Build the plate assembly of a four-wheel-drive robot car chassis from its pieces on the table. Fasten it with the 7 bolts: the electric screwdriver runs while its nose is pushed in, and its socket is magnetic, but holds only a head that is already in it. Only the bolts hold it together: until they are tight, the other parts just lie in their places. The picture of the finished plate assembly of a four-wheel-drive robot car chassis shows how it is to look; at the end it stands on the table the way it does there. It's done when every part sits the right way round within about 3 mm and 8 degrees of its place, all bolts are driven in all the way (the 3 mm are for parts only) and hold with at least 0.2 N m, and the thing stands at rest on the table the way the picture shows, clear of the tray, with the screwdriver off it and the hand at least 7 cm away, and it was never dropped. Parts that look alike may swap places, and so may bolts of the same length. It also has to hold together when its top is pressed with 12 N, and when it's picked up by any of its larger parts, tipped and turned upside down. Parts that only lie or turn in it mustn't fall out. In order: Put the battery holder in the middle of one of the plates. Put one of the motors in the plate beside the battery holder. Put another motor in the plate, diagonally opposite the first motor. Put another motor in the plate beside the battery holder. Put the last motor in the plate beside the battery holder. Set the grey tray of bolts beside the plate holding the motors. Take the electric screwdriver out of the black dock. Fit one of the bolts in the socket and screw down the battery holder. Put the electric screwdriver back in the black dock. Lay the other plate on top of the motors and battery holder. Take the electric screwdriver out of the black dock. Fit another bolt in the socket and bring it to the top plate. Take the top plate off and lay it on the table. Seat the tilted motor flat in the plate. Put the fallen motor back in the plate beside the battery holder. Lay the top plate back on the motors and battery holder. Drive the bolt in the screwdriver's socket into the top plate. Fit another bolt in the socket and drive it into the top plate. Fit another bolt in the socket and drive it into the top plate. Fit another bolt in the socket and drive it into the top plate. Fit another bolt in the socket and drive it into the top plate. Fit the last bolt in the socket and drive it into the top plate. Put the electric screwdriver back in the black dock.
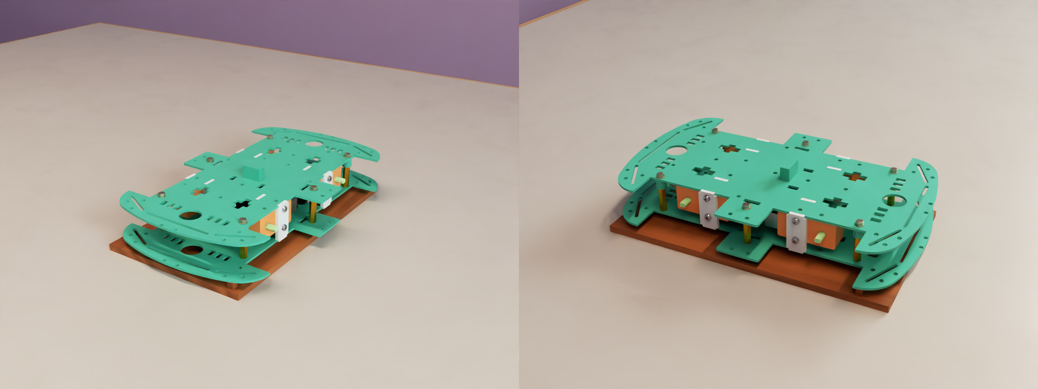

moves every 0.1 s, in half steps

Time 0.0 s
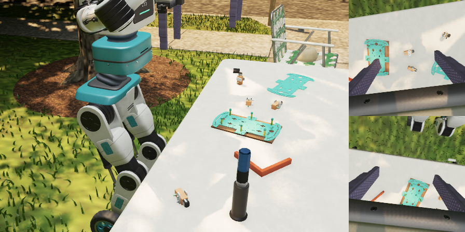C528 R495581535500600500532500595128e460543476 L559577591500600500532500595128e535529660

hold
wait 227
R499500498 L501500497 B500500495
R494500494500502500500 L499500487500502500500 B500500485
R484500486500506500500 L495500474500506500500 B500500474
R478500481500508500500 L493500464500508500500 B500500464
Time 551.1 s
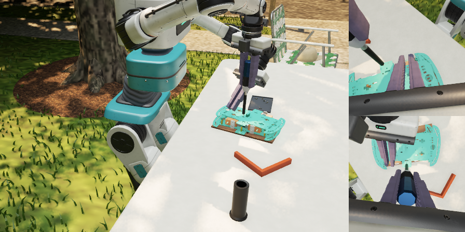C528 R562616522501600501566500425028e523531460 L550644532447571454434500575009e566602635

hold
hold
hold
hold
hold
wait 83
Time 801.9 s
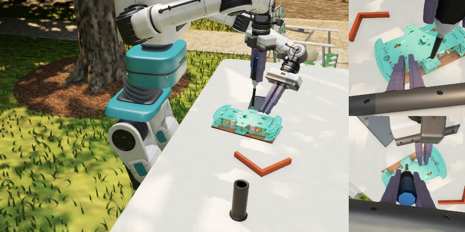C528 R576620546501600501536500407028e538535482 L583649534447571453434500575009e575582623

R500490500
R502480499
R501470494498498501500
R502458484498494501500 L501498502
R504448473500490500500 L504496502
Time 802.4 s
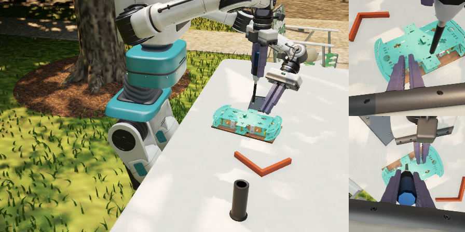C528 R576613544501600500538499408028e537532481 L583649534447571453434500575009e575582623

R508446457500488500500 L501490502
R511452443500484500500 L495486496
R514468434500480500500 L484482489
R512486426500480500500 L474482481
R508510428500480500500 L468492476
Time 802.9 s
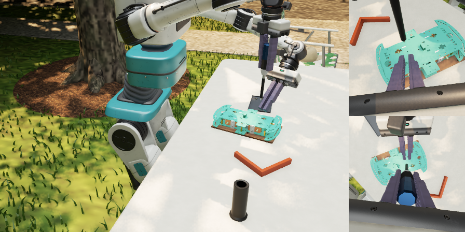C528 R579603528501600501553500415028e531530469 L580645532447571453434500575009e575581624

R507530434500480500500 L466504472
R506546444498482501500 L474514478
R507554455498486501500 L487520487
R507550470500490500500e496522486 L495520496
R504542483 L497514499e501500494
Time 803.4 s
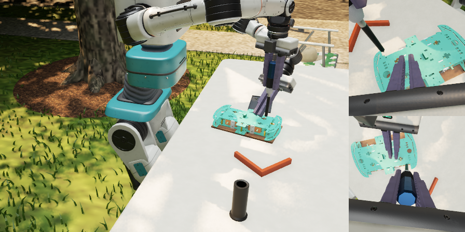C528 R581616514500600501565501424028e528538461 L575648527447571453434500575009e575583622

R502528492499498498500
R501516497
R498506501 L501502502
hold
L500500500
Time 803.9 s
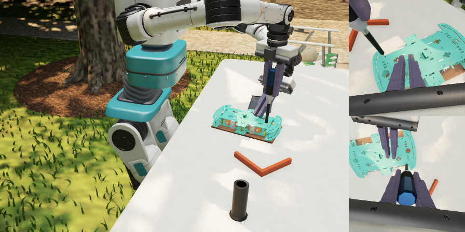C528 R581620513501600501566500425028e528539460 L575649527447571453434500575009e575582622

R500498500
hold
hold
hold
hold
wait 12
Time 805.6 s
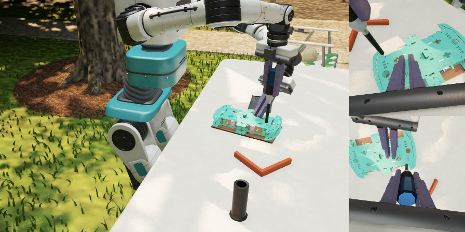C528 R581620513501600501566500425028e528539460 L575649527447571453434500575009e575582622

hold
hold
hold
hold
hold
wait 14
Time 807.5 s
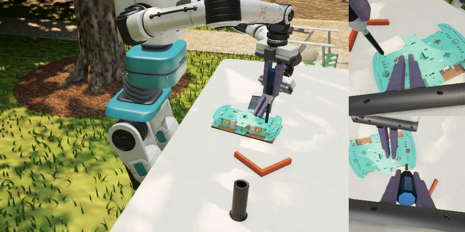C528 R581620513501600501566500425028e528539460 L575649527447571453434500575009e575582622

hold
hold
hold
hold
hold
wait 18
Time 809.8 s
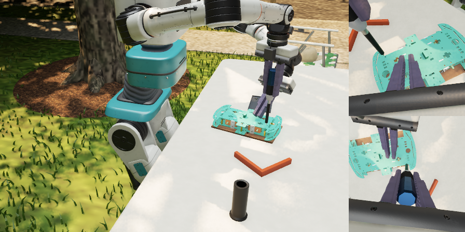C528 R581620513501600501566500425028e528539460 L575649527447571453434500575009e575582622

hold
hold
hold
hold
hold
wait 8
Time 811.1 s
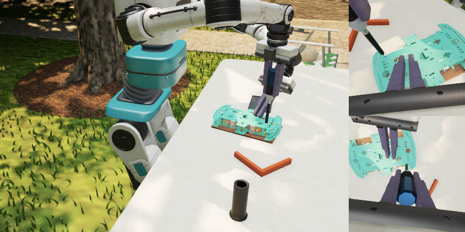C528 R581620513501600501566500425028e528539460 L575649527447571453434500575009e575582622

hold
hold
hold
hold
hold
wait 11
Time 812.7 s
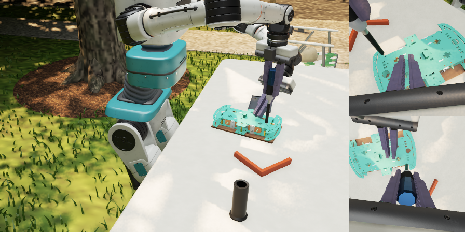C528 R581620513501600501566500425028e528539460 L575649527447571453434500575009e575582622

hold
hold
hold
hold
hold
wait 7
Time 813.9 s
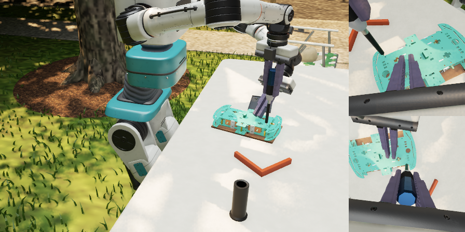C528 R581620513501600501566500425028e528539460 L575649527447571453434500575009e575582622

hold
R500500500
R500504500 L500502500
R499508498 L500506500
R499510498 L500512500
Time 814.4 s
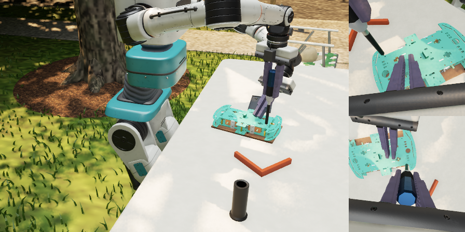C528 R581622513501600501566500425028e529540460 L575650527447571453434500575009e575583621

R499510498 L500512500
R500508500 L500510500
L500506500
R501500502 L498506501
hold
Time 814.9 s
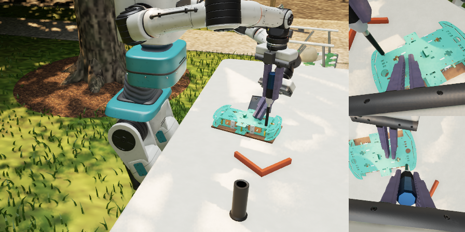C528 R581623513501600501566500425028e529541460 L575651527447571453434501575009e574584621

hold
hold
R497498499
hold
R501498497
hold
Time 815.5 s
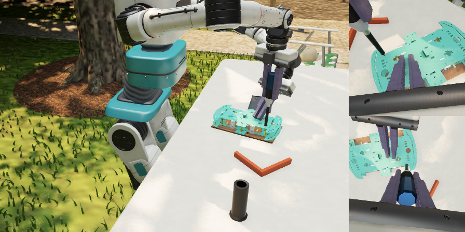C528 R581623513501600501566500425028e529541460 L575651527447570453434501575009e574584621

R500500500
R499500503
hold
R498500501
R499500498
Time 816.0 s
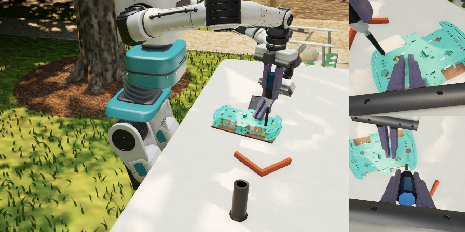C528 R581623513501600501566500425028e529541460 L575651527447570453434501575009e574584621

R501500497
R503500498
R503500501
R499500503
hold
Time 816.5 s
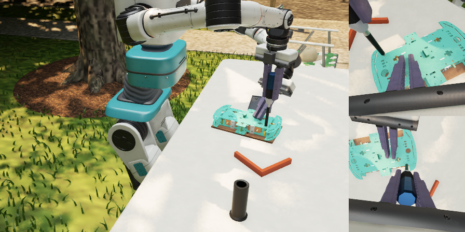C528 R581624513501600501566500425028e529541460 L575651527447570453434501575009e574584621

R500502500
R501502497501500502500
hold
hold
hold
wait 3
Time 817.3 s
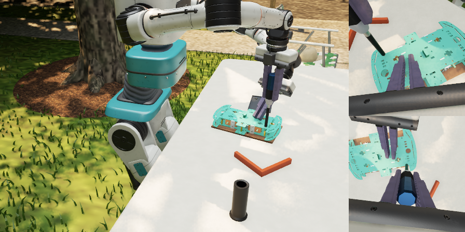C528 R581624513501600501566500425028e529541459 L575651527447570453434501575009e574584621

hold
hold
hold
hold
hold
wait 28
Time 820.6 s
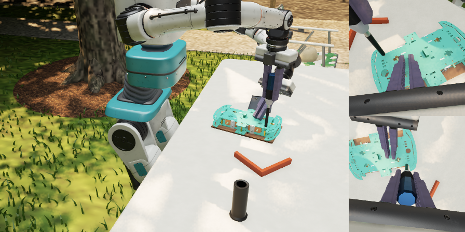C528 R581624513501600501566500425028e529541459 L575651527447570453434501575009e574584621

hold
hold
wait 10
R500500500
R500504500
R500508500
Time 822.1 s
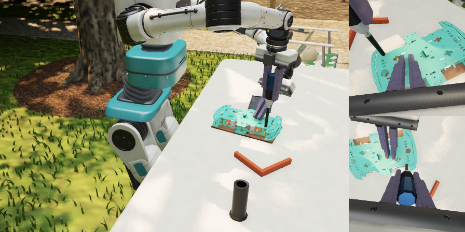C528 R581624513501600501566500425028e529541460 L575651527447570453434501575009e574584621

R500510500
R500516500
R500518500 L500506500500502500500
R498518501
hold
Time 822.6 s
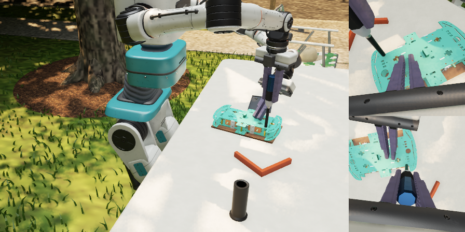C528 R581626513501600500566500425028e529542460 L575651527447570453434501575009e574584620

hold
R499516498501500502500
hold
hold
hold
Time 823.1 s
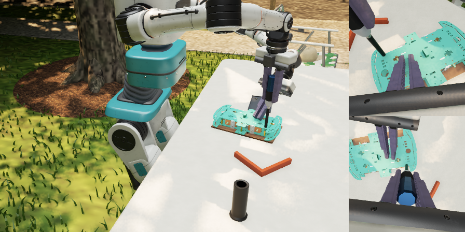C528 R581626513501600500566500425028e530542460 L575651527447570453434501575009e574584620

hold
hold
hold
hold
hold
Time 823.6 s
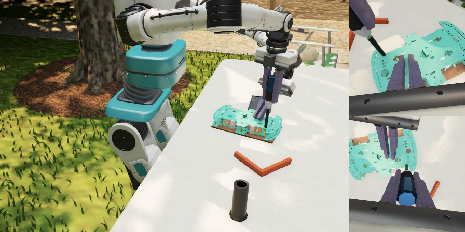C528 R581626513501600500566500425028e530542460 L575651527447570453434501575009e574584620

hold
R500514500
R498516501
R500518500
hold
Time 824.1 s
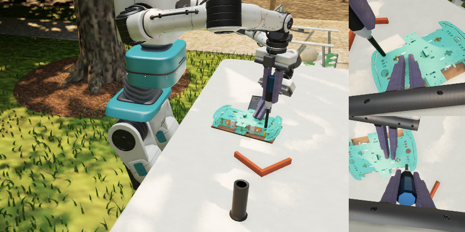C528 R581626513501600500566500425028e530542460 L575651527447570453434501575009e574584620

hold
R499518498
hold
hold
hold
